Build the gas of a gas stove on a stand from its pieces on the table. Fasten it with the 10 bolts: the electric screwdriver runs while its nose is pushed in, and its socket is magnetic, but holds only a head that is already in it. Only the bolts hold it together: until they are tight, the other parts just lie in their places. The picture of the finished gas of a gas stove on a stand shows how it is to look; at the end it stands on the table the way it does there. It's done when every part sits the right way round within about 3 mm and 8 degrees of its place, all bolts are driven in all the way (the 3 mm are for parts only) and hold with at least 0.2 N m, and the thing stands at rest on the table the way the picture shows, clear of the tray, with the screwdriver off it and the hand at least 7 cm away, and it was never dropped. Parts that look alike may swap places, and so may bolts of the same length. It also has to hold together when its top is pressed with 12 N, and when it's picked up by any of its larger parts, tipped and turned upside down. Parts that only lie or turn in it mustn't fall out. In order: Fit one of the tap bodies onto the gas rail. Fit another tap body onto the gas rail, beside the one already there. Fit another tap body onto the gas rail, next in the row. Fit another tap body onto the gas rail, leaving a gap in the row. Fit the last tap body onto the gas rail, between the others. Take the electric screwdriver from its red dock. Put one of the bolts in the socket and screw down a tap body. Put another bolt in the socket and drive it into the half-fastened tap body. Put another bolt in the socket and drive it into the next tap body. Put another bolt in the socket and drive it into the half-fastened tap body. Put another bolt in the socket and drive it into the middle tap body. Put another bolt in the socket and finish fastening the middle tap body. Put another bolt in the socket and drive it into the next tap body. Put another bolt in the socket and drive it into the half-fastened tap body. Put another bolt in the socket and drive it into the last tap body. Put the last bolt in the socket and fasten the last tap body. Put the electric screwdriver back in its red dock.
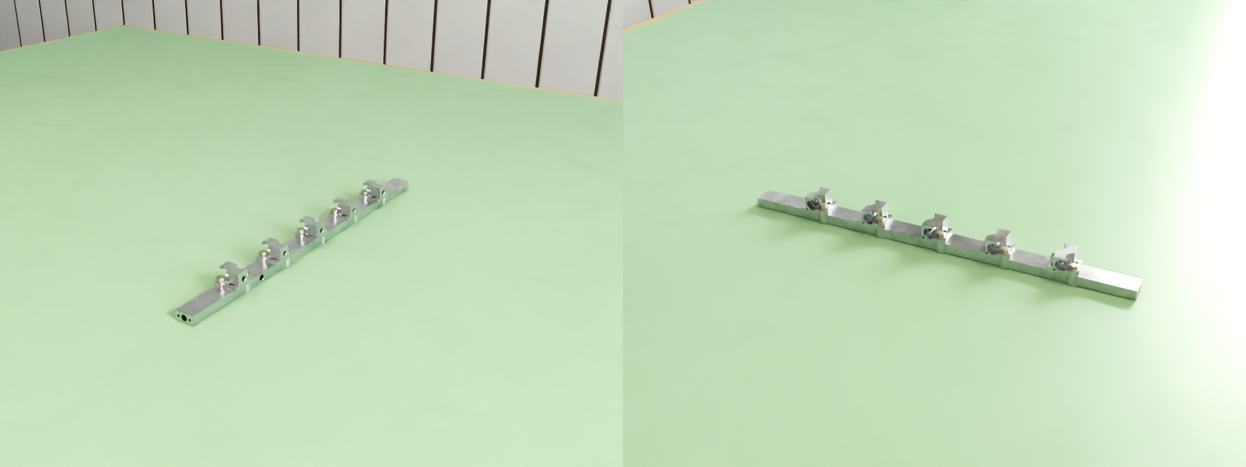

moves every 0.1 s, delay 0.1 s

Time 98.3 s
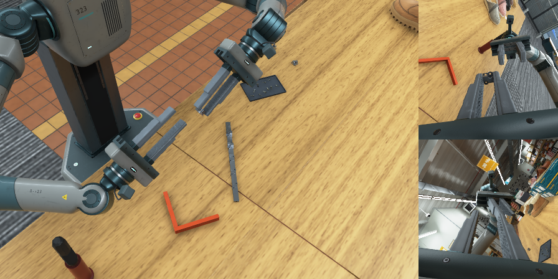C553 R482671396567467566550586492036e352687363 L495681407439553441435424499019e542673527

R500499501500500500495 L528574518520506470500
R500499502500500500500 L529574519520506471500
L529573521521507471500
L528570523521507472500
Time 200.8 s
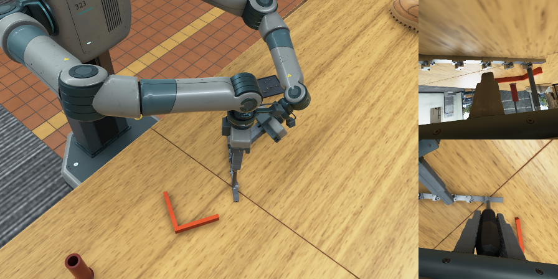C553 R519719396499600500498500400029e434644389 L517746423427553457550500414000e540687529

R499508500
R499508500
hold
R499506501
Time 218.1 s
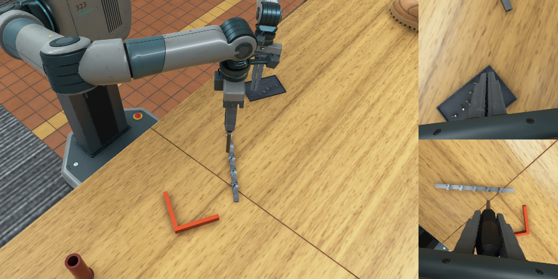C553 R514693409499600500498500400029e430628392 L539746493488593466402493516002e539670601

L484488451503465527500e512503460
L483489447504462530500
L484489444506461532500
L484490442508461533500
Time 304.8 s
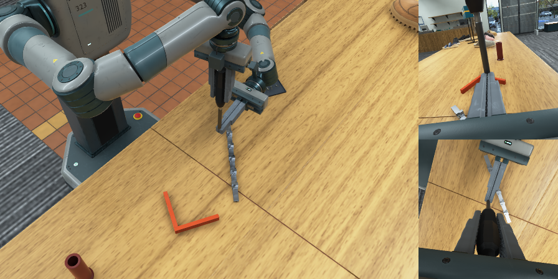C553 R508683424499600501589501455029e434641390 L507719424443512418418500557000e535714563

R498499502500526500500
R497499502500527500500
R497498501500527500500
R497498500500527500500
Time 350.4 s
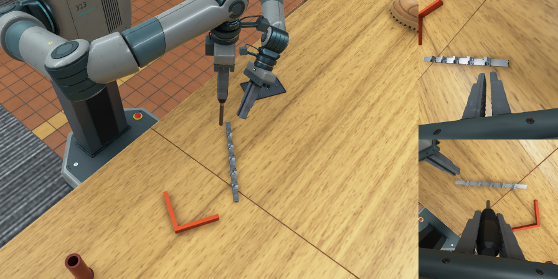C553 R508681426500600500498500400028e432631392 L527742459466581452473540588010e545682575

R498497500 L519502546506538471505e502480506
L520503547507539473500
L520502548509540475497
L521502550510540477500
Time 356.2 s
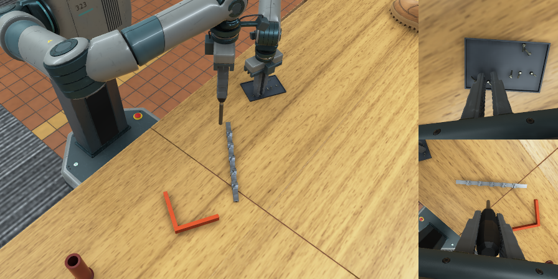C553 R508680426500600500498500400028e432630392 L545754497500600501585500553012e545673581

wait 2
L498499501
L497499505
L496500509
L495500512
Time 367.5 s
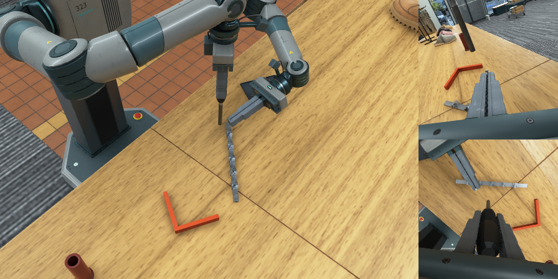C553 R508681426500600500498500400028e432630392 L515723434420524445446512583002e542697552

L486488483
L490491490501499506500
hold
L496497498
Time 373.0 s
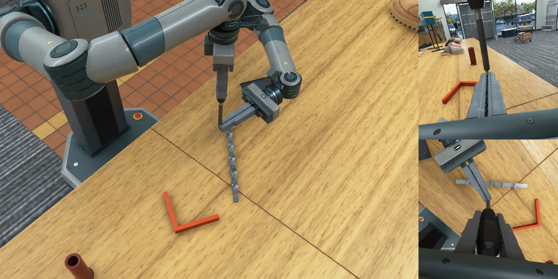C553 R508681426499600500498500400028e432631392 L508718426419511442442499581002e540701547

R499500501
R500499500
R500499500
R499499501500499500500
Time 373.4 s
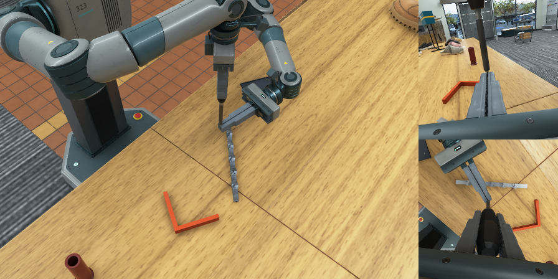C553 R508681426500600500498500400028e432631392 L508718426419511442442499581002e540701547

R499499501500492499500
R499499500500484499500
R499499500501477499500 L498498500
R499499500501474500500
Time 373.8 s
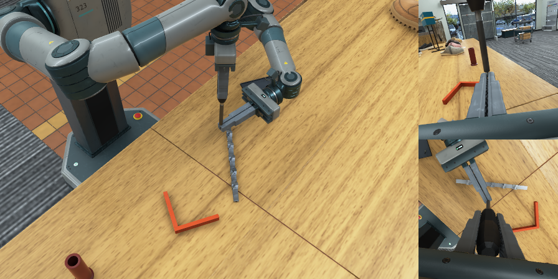C553 R508681426500600499504499400028e432631392 L508718426419511442442499581002e540701547

R499500500500473499500
R498500501500473499500
R497500501500473499500
R497499500501473499500 L498498500
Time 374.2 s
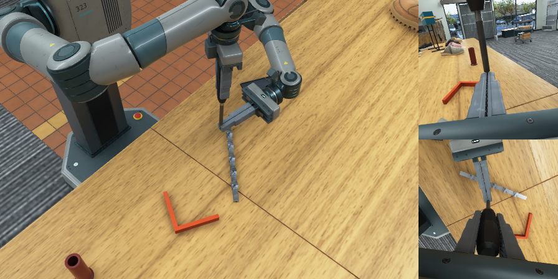C553 R508681426500600500531500405028e433632392 L508718426419511442442499581001e540701547

R498499499501473500500
R500500499501473500500
R500500500500473500500
R501500501500472500500
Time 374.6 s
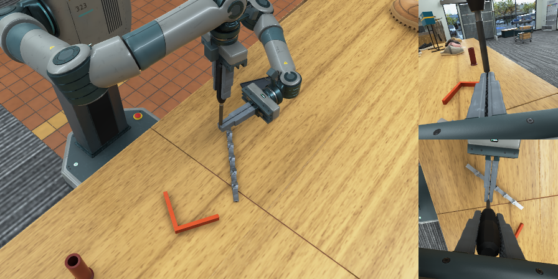C553 R508681426500600500557500418028e433634392 L508718426419511442442499581002e540701547

R500499501500472499500
R499499501500473499500
R498499501501473499500
R498499500501474499500
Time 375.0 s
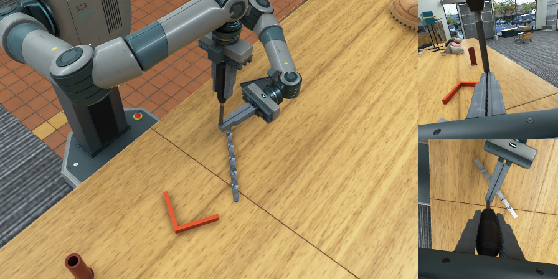C553 R509682426499600500578500437028e434635392 L508718426419511442442499581001e540701547

R498499500501481499500
hold
hold
R499499501500498500500
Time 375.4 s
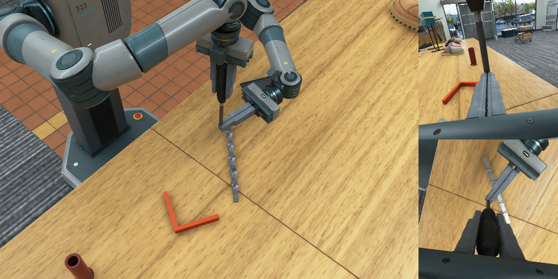C553 R508682426500600500590500456028e434636392 L508718426419511442442499581001e540701547

hold
hold
hold
Re503511499
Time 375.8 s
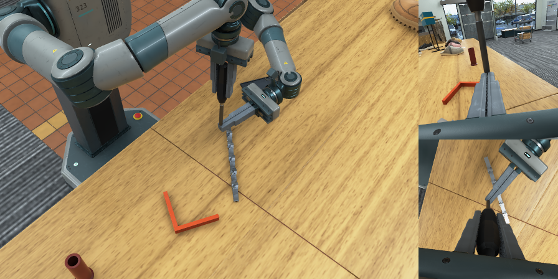C553 R509682426499600500591500458028e434636392 L508718426419511442442499581001e540701546

hold
hold
L498499500500500500514
L498499500500500500511
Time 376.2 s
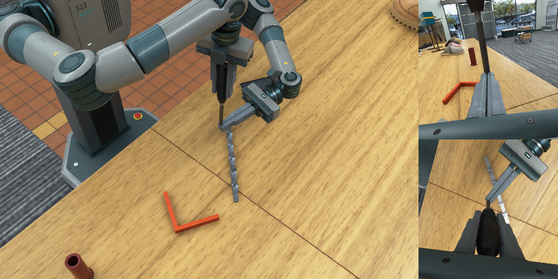C553 R509682426499600500591500458028e435638392 L508718426419511442442499581001e540701546

hold
hold
hold
L500499501
L503499503
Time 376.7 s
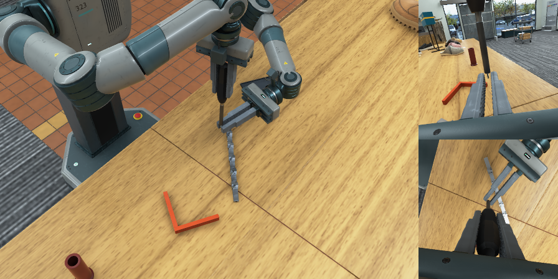C553 R509682426500600500591500458028e435638392 L508718426419510442442499581012e540701546

L506502506501501498500
L509507509502501496503
R499501499 L511516511505502492500
R501504496e499500500 L513527513508503487493
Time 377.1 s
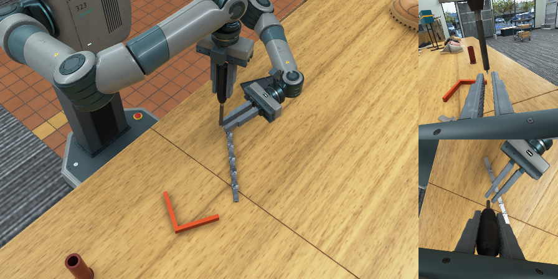C553 R509682426500600500591500458028e435638392 L510719427419513443442500582015e540701547

R504512493e498497499 L513537515511504482500
R508520489e498496499 L512544515514505478494
R512531485501500499500 L510547514514505478500
R517541481 L508546512513505479500
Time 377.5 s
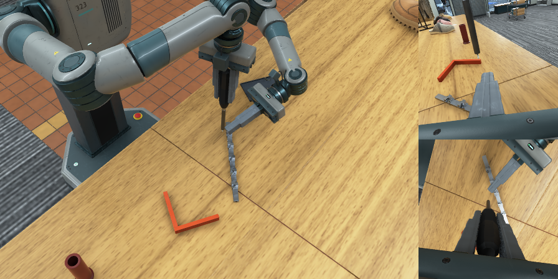C553 R510686424499600500591501458028e434637391 L514730432421533449446500584000e542696547

R520549477 L505541510510504484500
R522553476 L504533507507503488500
R519551478 L502524505505501493500
R515546481 L501516504
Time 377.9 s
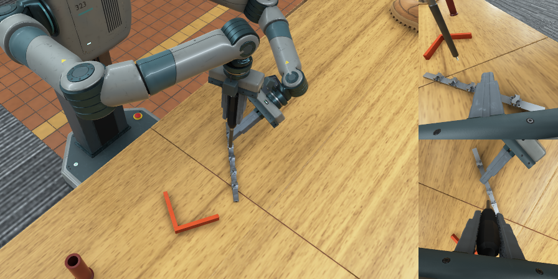C553 R517701417500600501591501458028e436644391 L516743434426550456449500586000e542692544

R509537486 L500509502
R505529490
R502520494
R500512497
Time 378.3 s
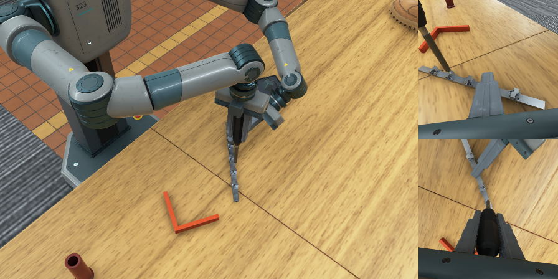C553 R520713413500600501591500458028e438652391 L517746435427553457449499586000e542692544

R499506499
hold
hold
hold
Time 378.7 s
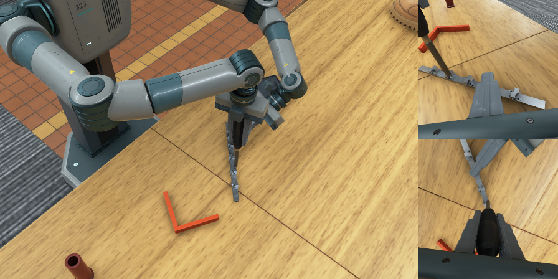C553 R521716412500600501591500458028e438654391 L517746435427553457449499586000e542692544

hold
hold
hold
hold
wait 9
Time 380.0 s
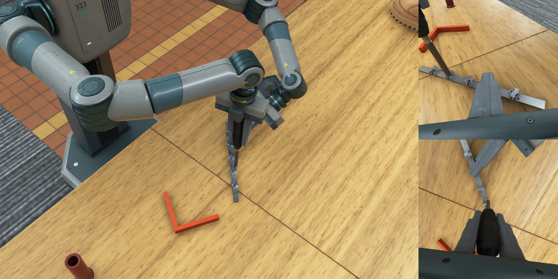C553 R521716412500600501591500458028e438654391 L517746435427553457449499586000e542692544

hold
hold
hold
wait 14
R498499499
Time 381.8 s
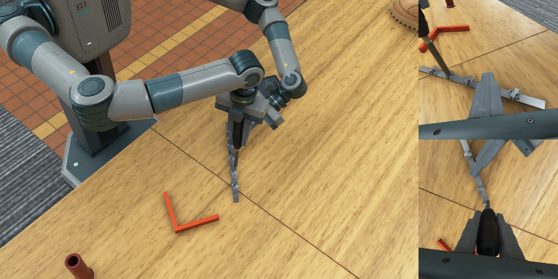C553 R521716412500600501591500458028e438654391 L517746435427553457449499586000e542692544

R497499498
R496500498
R496500499
R497501500
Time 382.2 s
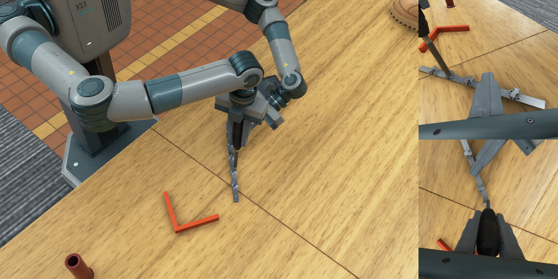C553 R520716412500600501591500458028e437654390 L517746435427553457449499586000e542692544

R497503500
hold
hold
hold
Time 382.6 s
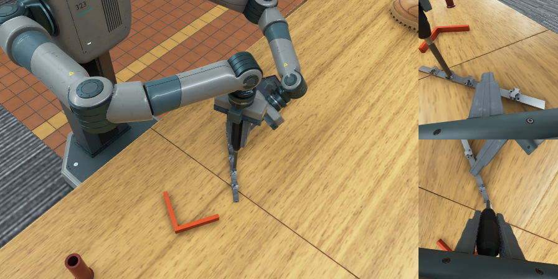C553 R520717412500600501591500458028e437654390 L517746435427553457449499586000e542692544

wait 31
R500500501
R501499502
hold
R499498502
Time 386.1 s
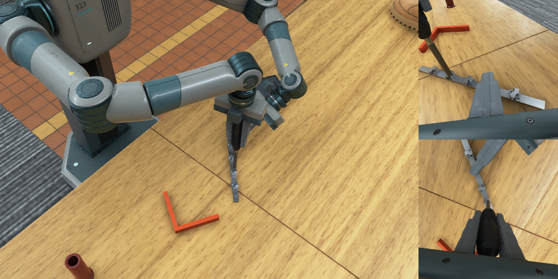C553 R520717412500600501591500458028e437654390 L517746435427553457449499586000e542692544

R498498500
R498497498
R499498498
R501498500
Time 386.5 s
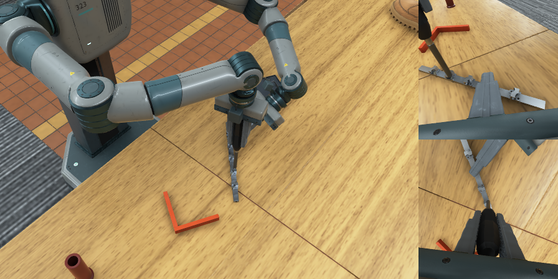C553 R520717412500600501591500458028e437654390 L517746435427553457449499586000e542692544

R501499501
R499499501
hold
R497499500
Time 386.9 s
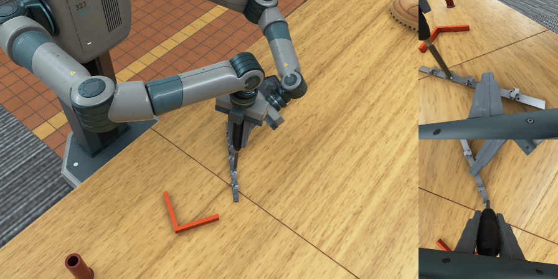C553 R521717412500600501591501458028e438654391 L517746435427553457449499586000e542692544

hold
hold
hold
hold
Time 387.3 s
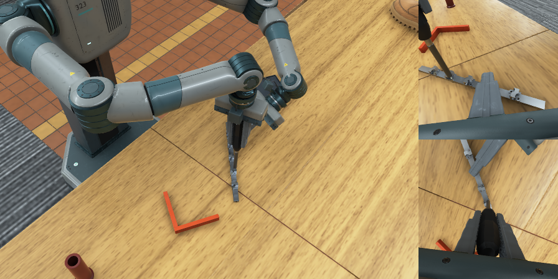C553 R520717412500600501591500458028e437655390 L517746435427553457449499586000e542692544

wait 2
R499499501
R499502501
R498505501
R498507500
R498507500
R498507500
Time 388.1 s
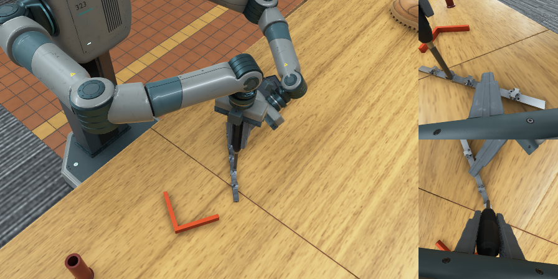C553 R520719412500600501591500458028e437655390 L517746435427553457449499586000e542692544

hold
hold
R499504499
hold
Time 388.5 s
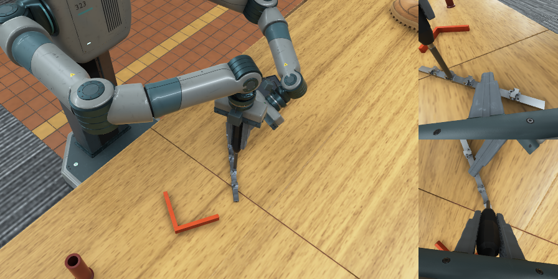C553 R520719412500600501591500458028e437656390 L517746435427553457449499586000e542692544

hold
R499504500
L499500500
L499502500
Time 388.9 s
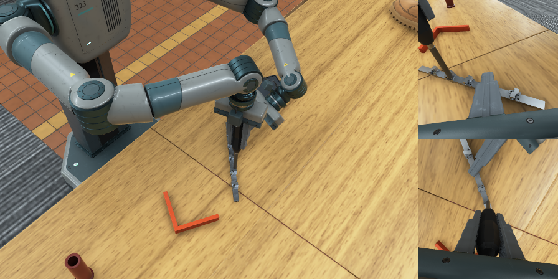C553 R520720412500600501591500458028e437656390 L517746435427553457449499586000e542692544

L498504500
L498504499
R499504500 L498504499
R499505500 L499504499
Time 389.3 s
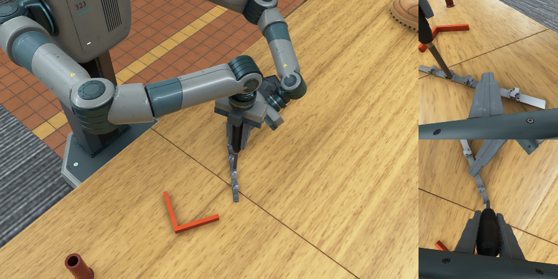C553 R520720412500600501591501458028e438656390 L516747435427553457449499586000e542693544

L499504500
R498504499 L499504500
L499505500
L499507500
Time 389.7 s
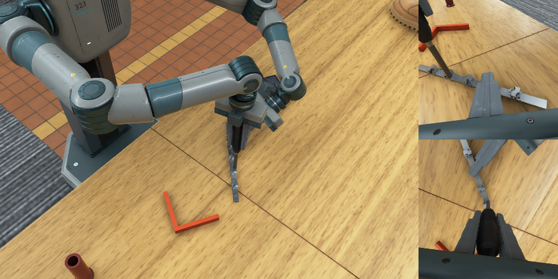C553 R520720412500600501591500458028e438656390 L516748435427553457449499586000e542693543

hold
R499504500
hold
hold
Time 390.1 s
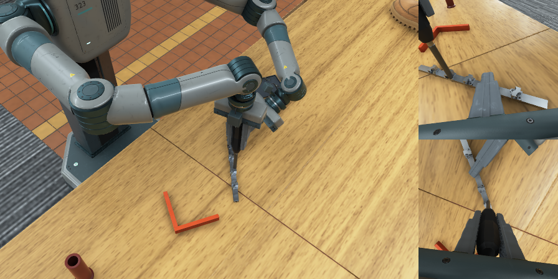C553 R520720412501600501591500458028e437656390 L516748434426552457449500586000e541694543

hold
hold
hold
R499504499
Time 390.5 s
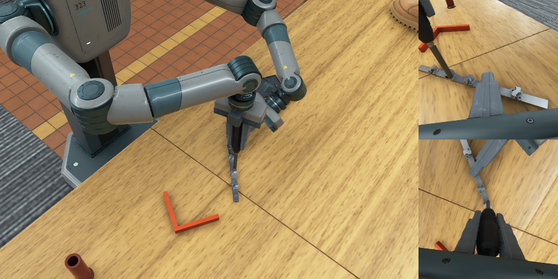C553 R520720412501600501591500458028e437656390 L516748434426552456449500586000e541694543

hold
hold
hold
R499504500
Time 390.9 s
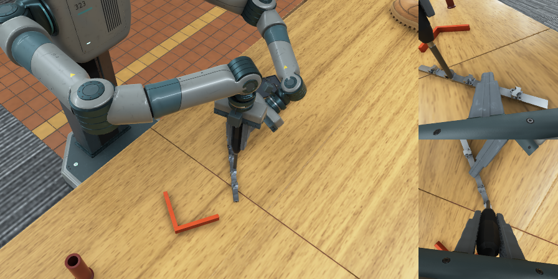C553 R520720412500600501591500458028e437657390 L516748434426552456449500586000e541694543

hold
hold
hold
hold
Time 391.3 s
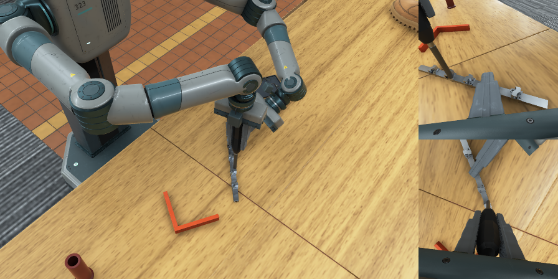C553 R520720412500600501591500458028e437657390 L516748434426552456449500586000e541694543

hold
hold
hold
hold
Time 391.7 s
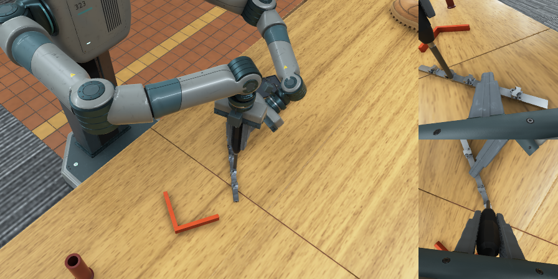C553 R520720412500600501591500458028e437657390 L516748434426552456449500586000e541694543

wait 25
R499503500
R499500500
R498498500
R498496500
R498495500
R499494500
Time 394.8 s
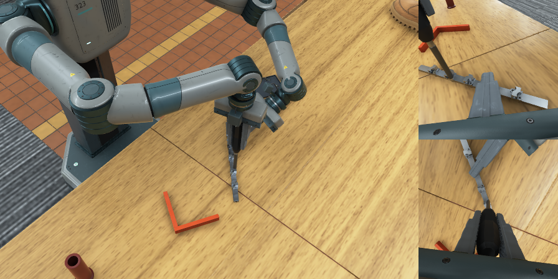C553 R520720412500600501591500458028e437656390 L516748434426552456449500586000e541694543

R499492500
R499490500
R499488500
R499486500 L498504502
